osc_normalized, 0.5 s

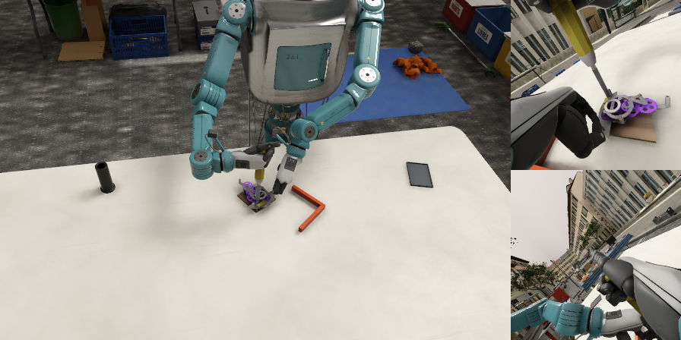R 552 -202 1002, -57 82 1, 82 57 6, 0, tips 67 94 80, 22 37 67, 6 33 58. L 561 -188 797, -2 -27 -96, -93 35 -8, 0, tips 18 -40 106, 19 -51 107, 7 -45 63. Base. Camera 1457 -476 1876, -67 16 -72, 20 98 4

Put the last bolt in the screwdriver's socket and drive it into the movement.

[-0.004, 0.004, -0.016, 0.000, 0.000, 0.000, 1.00, 0.000, 0.000, 0.000, 0.000, 0.000, 0.000, 0.000, 0.000, 0.000, 0.000, 0.000, 0.000, 0.000, 0.000, 0.000, 1.00, 0.000, 0.000, 0.000, 0.000, 0.000, 0.000, 0.000, 0.000, 0.000, 0.000, 0.000, 0.000]
